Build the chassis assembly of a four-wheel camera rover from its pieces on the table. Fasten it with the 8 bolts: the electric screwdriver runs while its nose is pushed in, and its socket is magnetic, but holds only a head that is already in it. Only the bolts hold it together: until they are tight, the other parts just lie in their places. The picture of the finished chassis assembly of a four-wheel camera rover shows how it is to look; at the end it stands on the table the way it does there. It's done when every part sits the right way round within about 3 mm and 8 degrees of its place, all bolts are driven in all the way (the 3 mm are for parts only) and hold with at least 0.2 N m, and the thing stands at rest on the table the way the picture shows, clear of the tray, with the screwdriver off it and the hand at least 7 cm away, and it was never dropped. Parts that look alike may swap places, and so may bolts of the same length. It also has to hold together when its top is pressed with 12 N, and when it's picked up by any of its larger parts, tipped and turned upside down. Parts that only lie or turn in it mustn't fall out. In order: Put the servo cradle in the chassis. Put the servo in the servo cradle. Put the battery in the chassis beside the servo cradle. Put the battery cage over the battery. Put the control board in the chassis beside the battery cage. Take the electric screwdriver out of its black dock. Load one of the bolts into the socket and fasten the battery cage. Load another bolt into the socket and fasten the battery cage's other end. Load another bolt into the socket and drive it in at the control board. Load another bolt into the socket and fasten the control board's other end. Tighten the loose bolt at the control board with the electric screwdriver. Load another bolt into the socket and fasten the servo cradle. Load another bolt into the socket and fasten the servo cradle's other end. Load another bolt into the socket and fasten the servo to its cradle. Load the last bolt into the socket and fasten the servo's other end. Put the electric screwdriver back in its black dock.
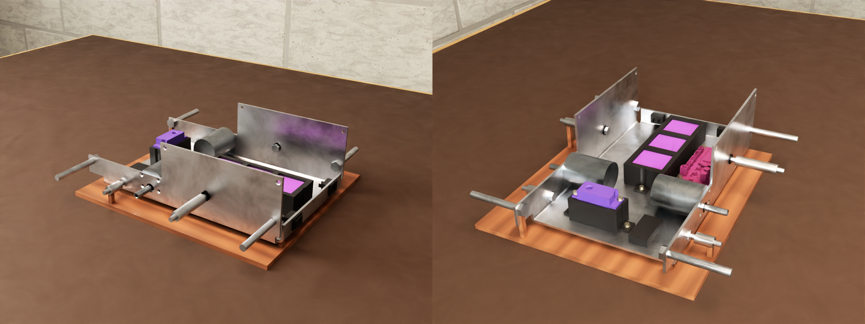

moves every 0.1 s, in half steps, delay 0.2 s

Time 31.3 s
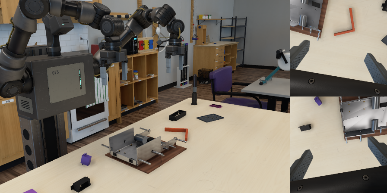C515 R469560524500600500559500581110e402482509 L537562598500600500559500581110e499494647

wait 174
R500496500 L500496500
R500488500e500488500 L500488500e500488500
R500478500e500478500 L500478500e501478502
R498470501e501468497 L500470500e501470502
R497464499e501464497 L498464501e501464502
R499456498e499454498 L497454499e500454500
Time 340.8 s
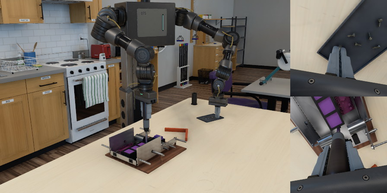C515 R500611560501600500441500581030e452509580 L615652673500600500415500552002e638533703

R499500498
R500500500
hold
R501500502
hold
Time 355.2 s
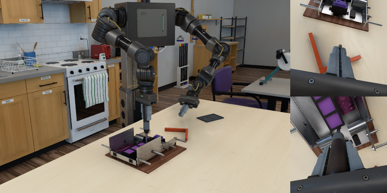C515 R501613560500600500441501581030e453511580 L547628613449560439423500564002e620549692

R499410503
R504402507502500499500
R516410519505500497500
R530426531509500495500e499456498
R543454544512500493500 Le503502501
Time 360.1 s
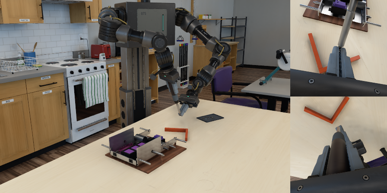C515 R537591601527590534440489579030e459509581 L547626614449560439423500564002e621549692

L496496498
L496498498498500501500
L501498497
L502496499
L503496501
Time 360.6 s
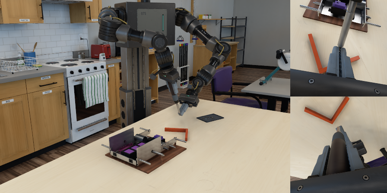C515 R537591601527590533440489579030e459509581 L547626613449561439423500564002e621549692

L501496502
L499498503
L497498502
hold
L497498499
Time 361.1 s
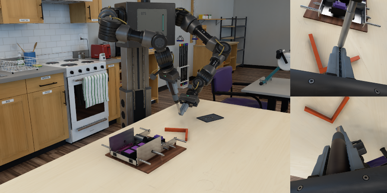C515 R537590601528590533440489579030e459509581 L547626614449560439423500564002e621548692

R500500500497492495500 L498496497
R500500500489466486500
R499500503482440478500e505482497
R499500503478422471500
R499500503475412466500
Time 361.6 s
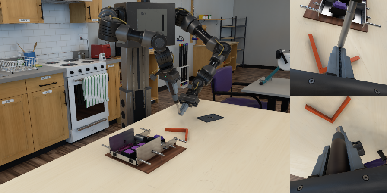C515 R537591601528590533435492576030e459509581 L547626614449561439423500564002e621548692

R501498502475410466500
R500500500477418469500e509476499
R500500500480432475500 L500498500
R498500501487454482500
R499500503495486496500 L498496501
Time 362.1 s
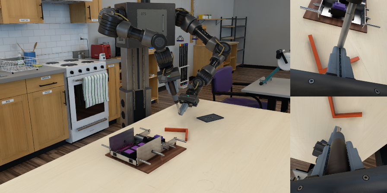C515 R537591601527590534404527504030e460503580 L547626613449560439423500564001e621549692

R501498502502508503500
hold
hold
hold
hold
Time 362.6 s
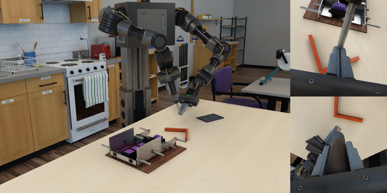C515 R537591601527590534406532488030e461502580 L547625613449560439423500564001e621548692

hold
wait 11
L498500501500500500514
L498500501500500500509
hold
hold
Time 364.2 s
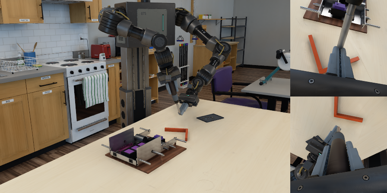C515 R537591601527590534406532488030e461502580 L547625613449560439423500564001e621548692

L501500502
R500498500 L501500502500500500497
hold
hold
L501500502500500500495
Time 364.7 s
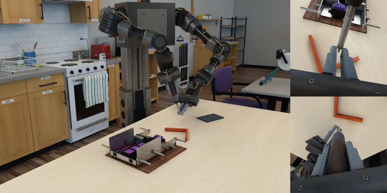C515 R537591602527590534406532488030e461502580 L547625613449560439423500564009e621548692

R495490496 L505494509
R492478491 L513488518
R481470476497502502500 L527494533502504492500
R467470464494500506500 L537504550505510481508
R460476456494500506500 L548510560506516471500
R450486444492500507500 L555516569509520464500
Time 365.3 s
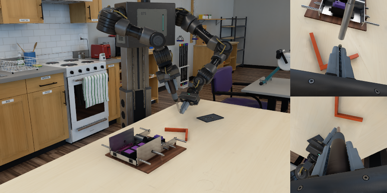C515 R535588599527590533406533489030e458500580 L549624617450562440424501565002e624546694

R445492435492500507500 L561520575512524462500
R443494432491500508500 L564522580515526463500e533450501
R441494433490500506500e476474498 L567518581515528463500
R442494434490500506500 L568514578516528465500
R443494436491500508500 L566514579517528466500
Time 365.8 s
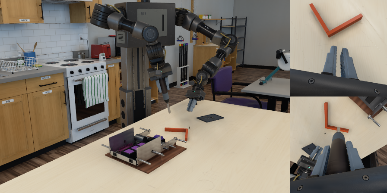C515 R523584586522593528405527486030e451494579 L563628633460579452438515577009e634535697

R441496437491500508500 L565520582520530467500e520482507
R444492433491500508500 L567516577520532467500
R445494431491500508500e489482502 L567518577521532469500
R446494432491500508500 L562516572521530473500e505490501
R443498436489500509500 L557520573522530475500e502504511
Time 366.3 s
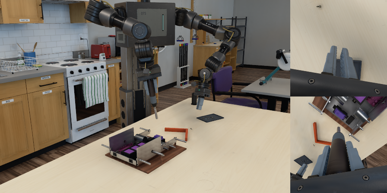C515 R506584567515597519403518484030e445489579 L582633656480595476469517594009e639526698

R443496436488500507500 L552524564520526479500
R442496434490500506500 L547530556518522483500
R442498434491500508500 L531534537513516487500
R444498433491500508500e500510500 L518538522508510493500
R446504437491500508500 L508532509503504498500
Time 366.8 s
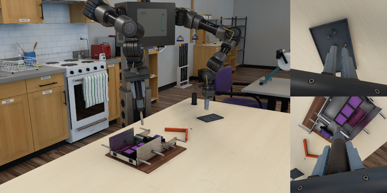C515 R491583549508599510402510483030e444486579 L597638674497600496496504600009e639526699

R445514440489500509500 L503522505
R458530448490500506500e513538499 L501512502
R469552463493500504500
R482564481
R493566492
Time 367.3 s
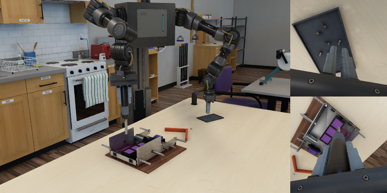C515 R477586532501600502402502482030e445491579 L600646677500600500501500600009e637530699

R502554499498500501500
R502542503
R502528503
R499522503
R500512500
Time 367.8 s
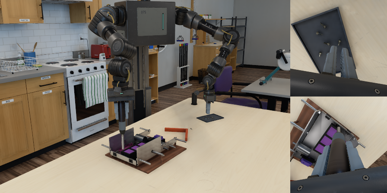C515 R474601529500600501402500482030e451503580 L600646677500600500501500600009e637530699

hold
hold
hold
hold
hold
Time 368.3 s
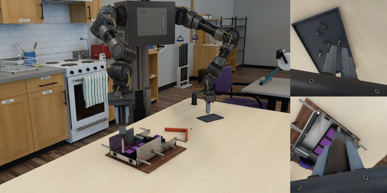C515 R474606529500600500402500482030e452506580 L600646677500600500501500600009e637530699

hold
hold
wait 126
L500498500
L500488500
L500476500
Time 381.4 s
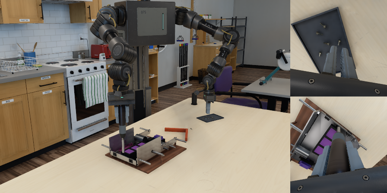C515 R474605529500600500402500482030e452506580 L600646677500600500501500600009e637530699

L500466496500496500500
L497460490502488499500
L488466479500472500500
L479480466500456500500
L475492459500448500500
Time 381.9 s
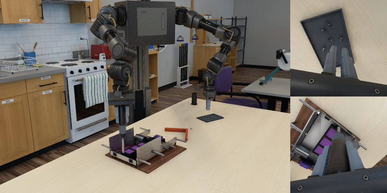C515 R475605529500600500402500482030e452506580 L599638675500600500494500600009e638525698

L473496455500444500500
L473498455500444500500
L473498455500444500540
L475498454500444500540
L478498455500444500540
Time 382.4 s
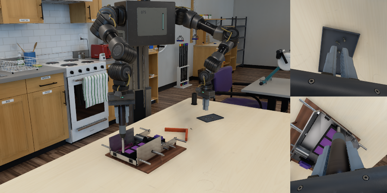C515 R474605529500600500402500482030e452506580 L593636665500600500452500588009e634528692

L478498452500444500540
L477498451500444500540
L476498452500444500540
L475498454500444500537
L474496453500442500500
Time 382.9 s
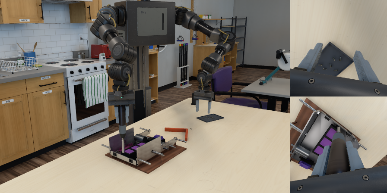C515 R475605529500600500402500482030e452506580 L586636651500600500412500548070e626532685

L477496453500444500500
L474496453500444500500
L474498453500444500500
L472498454500444500500
L473498455499444498500
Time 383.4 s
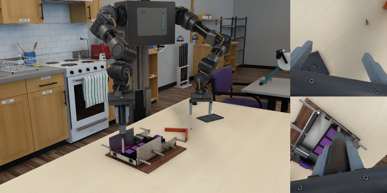C515 R474605529500600500402500482030e452506580 L580635639499600500400499502100e617536678

L476496456499446498500
L478496459500452500500
L481498465500458500500
L484498470500462500500
L487498475500470500500
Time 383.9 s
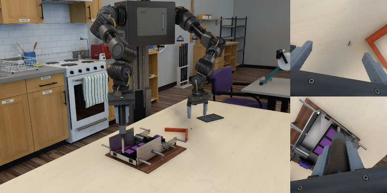C515 R474605529500600500402500482030e452506580 L573635626499600500413500450100e606539671

L490498480499476498500
L492498486499482498500
L495498491500488500500
L498498497500494500500
hold
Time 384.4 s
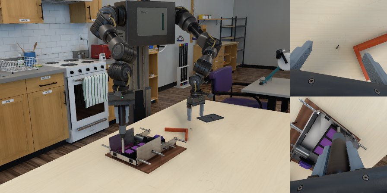C515 R474605529500600500402500482030e452506580 L570634621500600500428500431100e599539668

hold
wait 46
L500500500500496500460
L498502501500488500460
L498504501500480500460
L499504503500470500460
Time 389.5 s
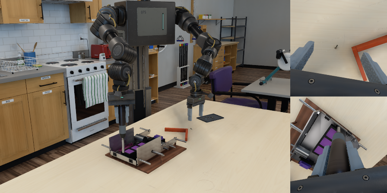C515 R474605529500600500402500482030e452506580 L570634620500600500430500428087e598539667

L499506503500460500460
L498508504498450501460
L497508502498446501473
L498508501500442500500
L497508502500442500500
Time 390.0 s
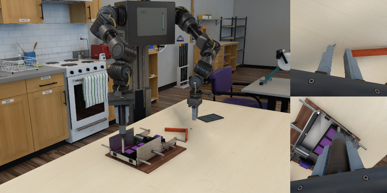C515 R474605529500600500402500482030e452506580 L569636621500600500459500409015e598543669

L498508504500442500500
L499508505500442500500
L499510505500442500500
L499510503500442500500
L498510501500442500500
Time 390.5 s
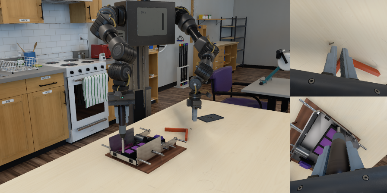C515 R474605529500600500402500482030e452506580 L568638621500600500512500401009e596547671

L498508501500442500500
L498508504500442500500e494510506
L498508504500442500500
L497508502500442500500
L495510503500442500500
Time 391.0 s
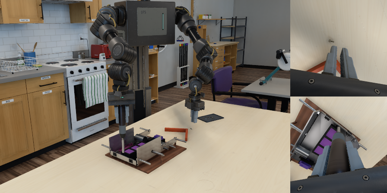C515 R474605529500600500402500482030e452506580 L568641622500600500562500421009e594551674

L497510502500440500500
L498508504500440500500
L498508504500442500500
L498508501500442500500
L498510501500442500500
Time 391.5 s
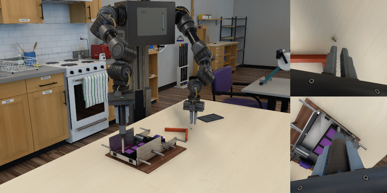C515 R474605529500600500402500482030e452506580 L567643622500600500594500466009e591555676

L498508501499444498500
L498508504500446500500
L498506504500452500500
L498506504500458500500
L497504502500464500500
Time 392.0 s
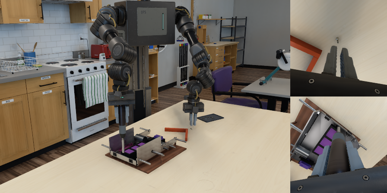C515 R474605529500600500402500482030e452506580 L567646623500600500599500517009e588559679

L498504501500472500500
L499504503500478500500
L499502503500484500500
L500500500499490498500
hold
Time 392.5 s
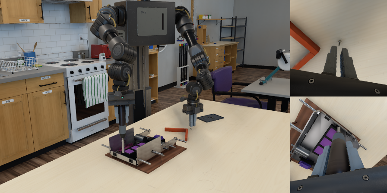C515 R474605529500600500402500482030e452506580 L566647623500600501590500544009e586561681

hold
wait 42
L501502502
L501516502
L499528503
L498524501
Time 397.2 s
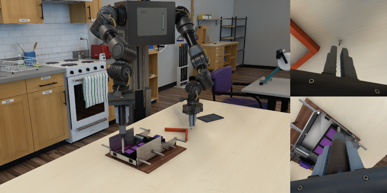C515 R474605529500600500402500482030e452506580 L566647623501600500589499546009e585562681

L500516500498500501500
L500510500
L501508502
hold
hold
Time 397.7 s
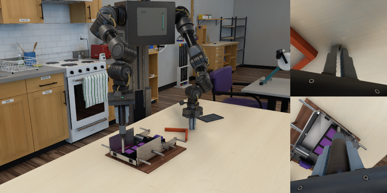C515 R474605529500600500402500482030e452506580 L566653623500600500589500546009e584562681

L501502502500500500491
hold
hold
hold
hold
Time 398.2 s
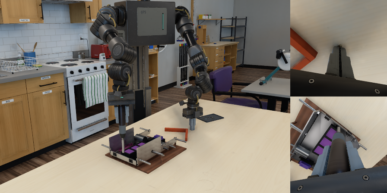C515 R474605529500600500402500482030e452506580 L566653623500600500589500546001e584562681

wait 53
L500490500
L500476500500502500500
L499464498498512501500
L497462499495526503500
L495466499493540504500
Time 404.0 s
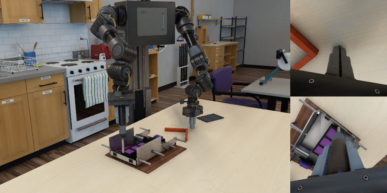C515 R474605529500600500402500482030e452506580 L566650623500600500589500545002e585562682

L492472498491552505500e530490503
L491478496490558506500
L491482496489558504500
L491484496486558504500
L492486495485558502500
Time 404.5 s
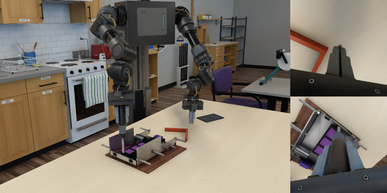C515 R474605529500600500402500482030e452506580 L564642622494600493600506503002e592561683

L492488495484558500500
L491488496484558500500
L491490496484558500500
L492490498483556499500
L491490496480556498500
